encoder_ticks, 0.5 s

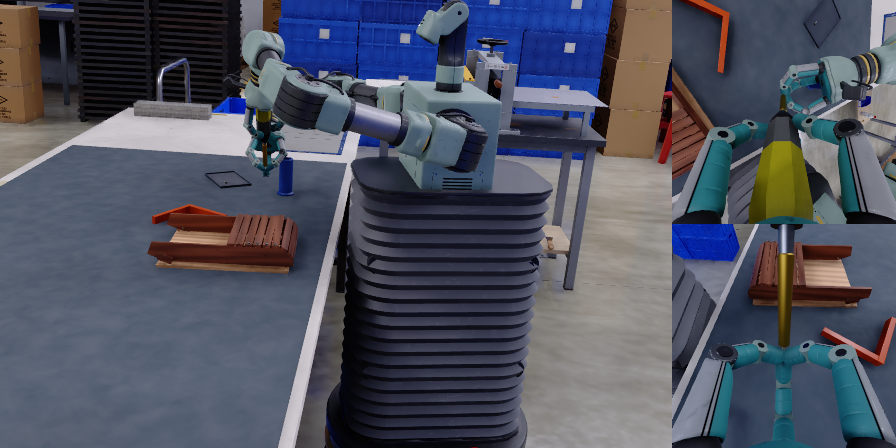R joints 85 66 -90 113 -66 55 -130, 448 -161 116, 7 81 -58, 84 -36 -40, 0, tips 0 -8 132, 6 4 132, -8 4 131. L joints 105 16 -80 94 -94 86 -28, 457 -95 242, -2 -50 -86, 12 -86 50, 27, tips 0 19 144, 9 -21 142, -22 1 143. Torso joints 219. Base. Camera 489 1777 652, -11 -94 -33, -99 10 5
3019,2794,1027,3336,1301,2674,564,0,0,-8,132,6,4,132,-8,4,131,3242,2228,1133,3119,981,3023,1732,27,0,19,144,9,-21,142,-22,1,143,219,0,0,2048

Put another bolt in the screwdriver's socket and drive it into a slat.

3018,2794,1027,3336,1301,2674,563,0,0,-4,130,1,0,128,-1,1,128,3253,2234,1136,3113,989,3036,1720,12,1,1,134,-9,5,125,5,5,131,219,0,0,2048
